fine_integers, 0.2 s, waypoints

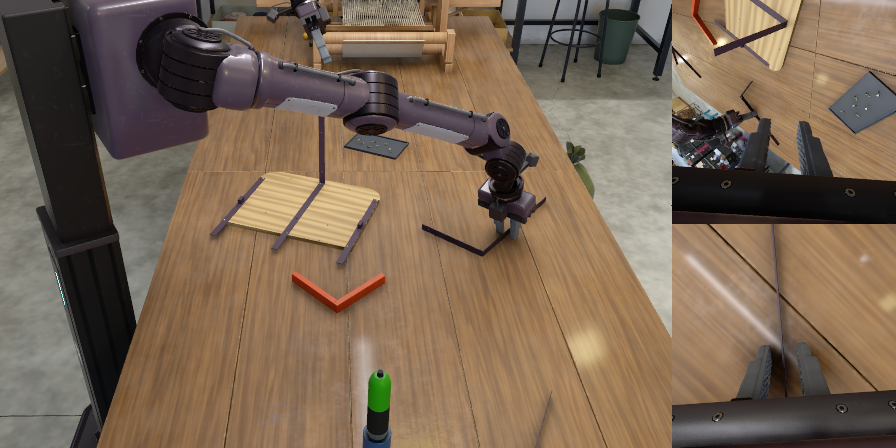R 714 -285 775, 28 10 -95, 32 -95 0, 24. L 575 262 1014, 0 -71 -71, 49 61 -62, 25. Base. Camera -245 -1170 1655, 42 71 -57, 86 -51 0
71362,-28454,77522,-30130,-4986,-4649,2405,57482,26238,101392,7014,26458,-10980,2542,0,0,0

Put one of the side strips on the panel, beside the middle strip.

71354,-28479,77533,-30137,-4982,-4655,0,57484,26234,101399,7012,26454,-10985,2542,2,-4,0
